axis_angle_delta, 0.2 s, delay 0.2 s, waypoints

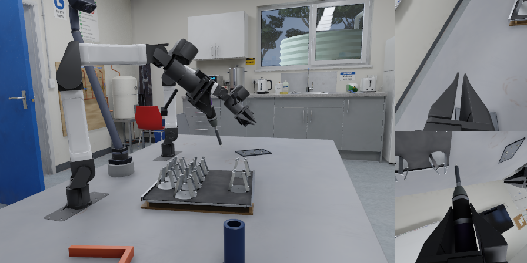R 367 -15 245, 62 49 -62, -49 85 18, 33. L 466 316 169, 73 -41 -55, -68 -34 -65, 10. Camera 672 -941 344, -34 93 -16, 94 34 -3

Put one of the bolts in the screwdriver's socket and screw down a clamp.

right position: -4.9 -7.1 0.0; rotation: -0.88 0.47 -0.06 5.2; gripper: 2.3
left position: 4.4 2.7 -2.0; rotation: 0.84 0.00 -0.54 28.2
